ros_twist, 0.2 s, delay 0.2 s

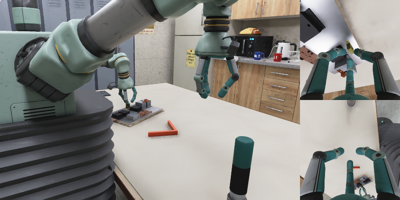R 416 -300 284, 0 0 -100, -64 77 0, 36, tips 0 -26 146, 22 13 146, -23 13 146. L 506 423 62, 21 12 -97, -43 90 2, 24, tips 0 20 147, 17 -10 146, -17 -10 147. Base. Camera -8 -716 421, 48 83 -27, 87 -50 1

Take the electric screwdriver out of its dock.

right_twist: {linear: {x: 0.000, y: 0.000, z: 0.000}, angular: {x: 0.00, y: 0.00, z: 0.00}}
right_gripper: {position: 0.036}
right_thumb: {thumb_x: 0.000, thumb_y: 0.000, thumb_z: 0.000}
right_index: {index_x: 0.000, index_y: 0.000, index_z: 0.000}
right_middle: {middle_x: 0.000, middle_y: 0.000, middle_z: 0.000}
left_twist: {linear: {x: -0.001, y: 0.002, z: 0.062}, angular: {x: 0.00, y: 0.00, z: 0.00}}
left_gripper: {position: 0.024}
left_thumb: {thumb_x: 0.000, thumb_y: 0.000, thumb_z: 0.000}
left_index: {index_x: 0.000, index_y: 0.000, index_z: 0.000}
left_middle: {middle_x: 0.000, middle_y: 0.000, middle_z: 0.000}
cmd_vel: {linear: {x: 0.000, y: 0.000}, angular: {z: 0.00}}
